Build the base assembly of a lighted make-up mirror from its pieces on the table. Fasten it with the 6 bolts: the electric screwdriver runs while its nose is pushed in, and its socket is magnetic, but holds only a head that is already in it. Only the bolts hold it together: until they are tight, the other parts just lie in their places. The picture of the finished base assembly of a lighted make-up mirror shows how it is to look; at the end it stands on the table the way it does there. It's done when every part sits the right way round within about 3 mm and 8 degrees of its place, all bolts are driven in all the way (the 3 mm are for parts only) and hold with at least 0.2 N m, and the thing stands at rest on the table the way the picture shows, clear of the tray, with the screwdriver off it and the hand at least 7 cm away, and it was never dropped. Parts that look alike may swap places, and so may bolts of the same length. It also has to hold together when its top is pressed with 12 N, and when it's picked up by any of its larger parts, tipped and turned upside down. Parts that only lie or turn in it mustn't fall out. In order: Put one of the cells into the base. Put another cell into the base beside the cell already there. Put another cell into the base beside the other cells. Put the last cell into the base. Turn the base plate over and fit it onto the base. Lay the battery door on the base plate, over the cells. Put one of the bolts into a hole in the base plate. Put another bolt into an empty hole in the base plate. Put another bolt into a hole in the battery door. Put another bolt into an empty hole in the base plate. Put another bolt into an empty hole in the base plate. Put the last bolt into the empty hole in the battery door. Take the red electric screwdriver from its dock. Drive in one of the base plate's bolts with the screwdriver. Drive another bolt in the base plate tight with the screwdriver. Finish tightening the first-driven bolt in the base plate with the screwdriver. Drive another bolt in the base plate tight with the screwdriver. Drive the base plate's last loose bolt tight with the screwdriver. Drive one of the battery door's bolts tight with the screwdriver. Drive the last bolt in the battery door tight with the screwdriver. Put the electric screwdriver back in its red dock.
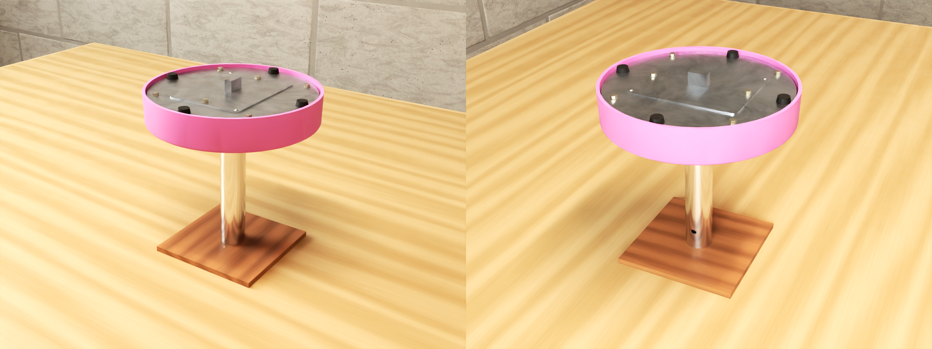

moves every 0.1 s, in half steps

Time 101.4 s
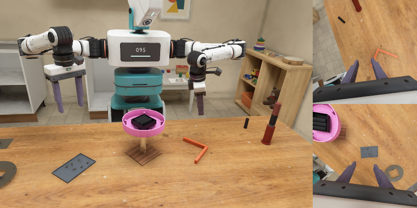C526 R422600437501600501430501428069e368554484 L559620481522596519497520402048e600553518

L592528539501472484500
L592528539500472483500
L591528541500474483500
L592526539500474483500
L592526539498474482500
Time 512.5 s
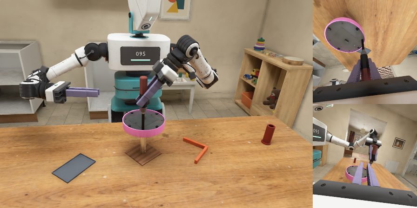C526 R446587447600500501501490400015e353601515 L485589432438578489516499401027e561581489

hold
hold
hold
hold
hold
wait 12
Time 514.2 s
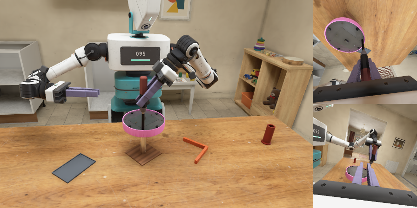C526 R446587447600500501501490400015e353601515 L485589432438578489516499401027e561581489

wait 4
L500510500
L500502500
L499490497
L499478497
L500468500
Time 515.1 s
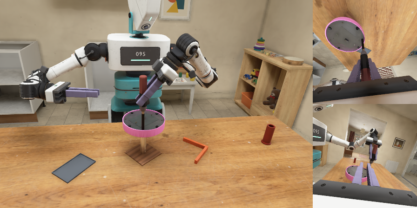C526 R446587447600500501501491400015e353601515 L485587432439579490516501401027e560579489

L496464511
L485478522
L474490533
L467498546
L471502543
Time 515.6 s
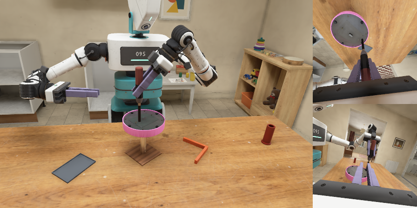C526 R446587447600500501501490400015e353601515 L480582439439579489516499401027e560578488

L478502531
L488500516
L496500507
hold
hold
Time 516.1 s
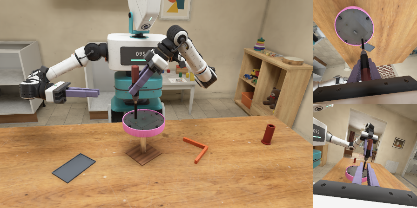C526 R446587447600500501501490400015e353601515 L477582443439579490516500401027e559580488

hold
hold
L500498500
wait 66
L500500500
L501506498
L501512498
L501512498
